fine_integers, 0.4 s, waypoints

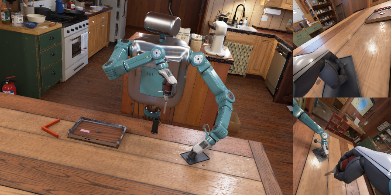R 430 97 347, -1 -4 -100, 59 81 -3, 25, tips 16 25 124, 24 66 125, 6 66 124. L 463 292 -1, -19 -28 -94, -84 55 1, 0, tips 18 -39 106, 19 -52 108, 6 -43 74. Base. Camera 1664 115 911, -89 -9 -44, -16 98 12
42965,9672,34738,9697,29804,-599,2535,1568,2542,12425,2354,6589,12475,634,6565,12414,46269,29160,-119,13391,-24815,2292,0,1801,-3935,10630,1928,-5234,10790,645,-4327,7445,0,0,0

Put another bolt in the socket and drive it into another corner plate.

42989,9695,34826,9696,29805,-602,1060,1904,5838,11124,2127,5185,11983,620,5243,11840,46195,29177,-381,13380,-24806,2262,0,1793,-4282,10376,1967,-4782,10541,645,-4327,7145,2,0,0
